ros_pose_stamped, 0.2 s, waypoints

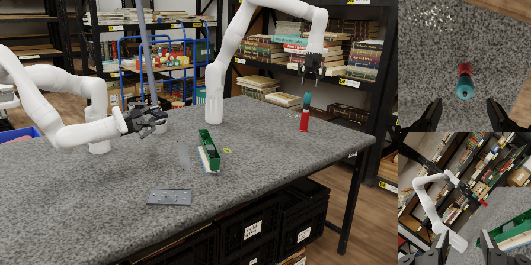R 425 -240 250, 1 100 8, 61 5 -79, 45. L 440 628 261, 0 -1 -100, 96 29 0, 63. Camera 1412 -773 628, -75 55 -37, 59 81 1
right_pose: {position: {x: 0.4249, y: -0.2397, z: 0.2498}, orientation: {x: -0.644, y: -0.216, z: -0.242, w: 0.692}}
right_gripper: {position: 0.0445}
left_pose: {position: {x: 0.4401, y: 0.6276, z: 0.2611}, orientation: {x: 0.597, y: 0.802, z: -0.003, w: 0.000}}
left_gripper: {position: 0.0625}

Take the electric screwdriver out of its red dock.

right_pose: {position: {x: 0.4249, y: -0.2396, z: 0.2498}, orientation: {x: -0.644, y: -0.216, z: -0.243, w: 0.693}}
left_pose: {position: {x: 0.4411, y: 0.6274, z: 0.2511}, orientation: {x: 0.597, y: 0.802, z: -0.003, w: 0.000}}
